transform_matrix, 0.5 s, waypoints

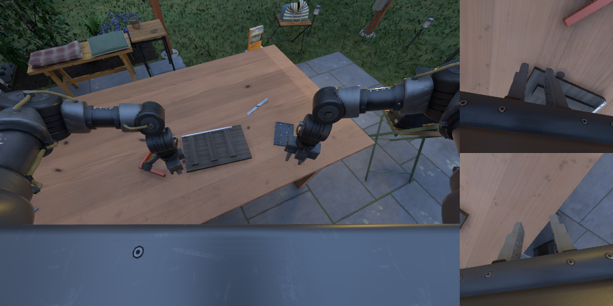R 450 -260 112, -1 0 -100, -34 -94 0, 40. L 428 216 78, 0 0 -100, 89 46 0, 25. Base. Head 0 60. Camera 117 0 746, 50 0 -87, 0 -100 0
right matrix: 0.940 -0.341 -0.006 0.450 -0.341 -0.940 0.001 -0.260 -0.006 0.001 -1.000 0.112; gripper: 0.040
left matrix: -0.461 0.887 0.002 0.428 0.887 0.461 -0.001 0.216 -0.002 0.002 -1.000 0.078; gripper: 0.025
base: 0.000 0.000 0.000
head: -0.001 1.048

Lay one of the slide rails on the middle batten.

left matrix: -0.566 0.824 -0.003 0.383 0.824 0.566 -0.002 0.321 0.000 -0.003 -1.000 0.078; gripper: 0.030
head: 0.001 1.046
